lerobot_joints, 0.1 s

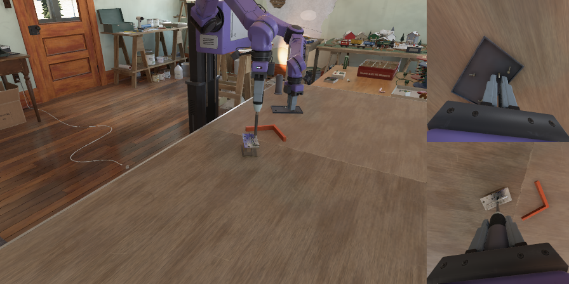R joints 139 35 -14 75 1 -67 -27, 510 -546 214, 0 0 -100, -36 93 1, 34. L joints 72 1 81 68 49 89 100, 475 -74 25, 0 1 -100, 82 -57 0, 10. Torso joints 770. Base. Camera 920 -1443 524, -50 74 -45, 83 55 0
{"right_j1.pos": 139.3, "right_j2.pos": 34.5, "right_j3.pos": -14.4, "right_j4.pos": 74.9, "right_j5.pos": 0.6, "right_j6.pos": -66.7, "right_j7.pos": -27.1, "right_grip.pos": 36, "left_j1.pos": 71.6, "left_j2.pos": 0.6, "left_j3.pos": 80.6, "left_j4.pos": 68.3, "left_j5.pos": 49.4, "left_j6.pos": 89.4, "left_j7.pos": 100.3, "left_grip.pos": 11, "t1.pos": 769.5, "forward.pos": 0.0, "left.pos": 0.0, "turn_left.pos": 0.0}

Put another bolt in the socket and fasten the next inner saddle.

{"right_j1.pos": 139.5, "right_j2.pos": 34.4, "right_j3.pos": -14.5, "right_j4.pos": 75.1, "right_j5.pos": 0.6, "right_j6.pos": -66.7, "right_j7.pos": -27.0, "right_grip.pos": 1, "left_j1.pos": 71.1, "left_j2.pos": 0.5, "left_j3.pos": 80.3, "left_j4.pos": 67.9, "left_j5.pos": 49.3, "left_j6.pos": 88.8, "left_j7.pos": 99.8, "left_grip.pos": 11, "t1.pos": 769.6, "forward.pos": 0.0, "left.pos": 0.0, "turn_left.pos": 0.0}
